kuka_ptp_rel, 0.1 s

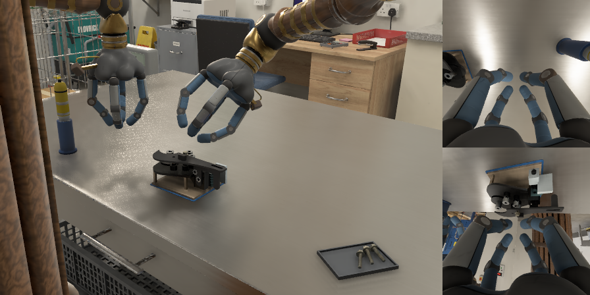R joints 51 58 -104 76 107 -82 -162, 560 -171 136, -47 55 -69, -88 -21 43, 31, tips 0 -25 179, 25 0 179, 0 25 179, -25 0 178. L joints 27 56 -95 81 57 -81 -18, 676 44 107, 0 0 -100, -23 97 0, 29, tips 0 24 179, 24 0 179, 0 -24 179, -23 1 179. Torso joints 513. Base. Camera -404 -375 488, 92 14 -37, 15 -99 1

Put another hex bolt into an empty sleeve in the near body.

R: PTP_REL {A1 0.14, A2 0.12, A3 0.11, A4 0.27, A5 0.02, A6 -0.15, A7 0.19}
R: GRIP(35.0)
L: GRIP(28.3)
